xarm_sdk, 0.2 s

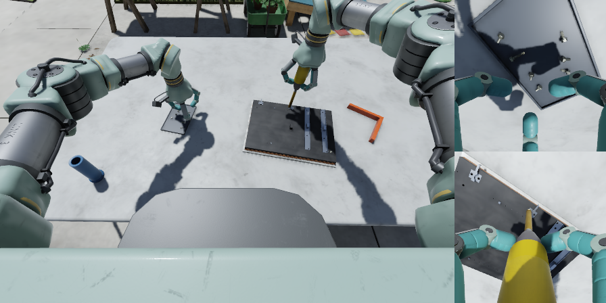R 655 -250 898, -1 0 -100, -14 -99 0, 28, tips 0 -25 132, 18 10 132, -18 10 132. L 628 155 793, 7 -8 -99, 28 96 -6, 43, tips 0 30 133, 26 -15 133, -26 -15 133. Base. Head 0 59. Camera 96 0 1368, 52 0 -86, 0 -100 0
right.set_servo_cartesian([654.6, -250.0, 898.0, 179.8, 0.6, -7.8])
right.set_gripper_position(166)
right.move_thumb(0.0, -24.8, 131.6)
right.move_index(17.7, 10.3, 131.8)
right.move_middle(-17.6, 10.3, 132.2)
left.set_servo_cartesian([627.8, 155.5, 793.2, -176.8, 4.9, 163.8])
left.set_gripper_position(260)
left.move_thumb(0.0, 30.0, 132.7)
left.move_index(25.7, -14.8, 132.7)
left.move_middle(-25.6, -14.7, 132.9)
base.move(0.0, 0.0, 0.0)
head.move(0.0, 58.5)

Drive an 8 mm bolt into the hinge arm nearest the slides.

right.set_servo_cartesian([655.3, -251.4, 896.5, 179.8, 0.4, 16.6])
right.set_gripper_position(78)
right.move_thumb(1.0, -3.8, 118.6)
right.move_index(-8.3, -7.7, 104.8)
right.move_middle(4.6, -3.5, 114.2)
left.set_servo_cartesian([627.9, 155.2, 793.1, -176.8, 4.9, 163.8])
left.set_gripper_position(261)
left.move_thumb(0.0, 30.2, 132.7)
left.move_index(25.8, -14.7, 132.6)
left.move_middle(-25.7, -14.7, 132.8)
base.move(0.0, -0.1, 0.0)
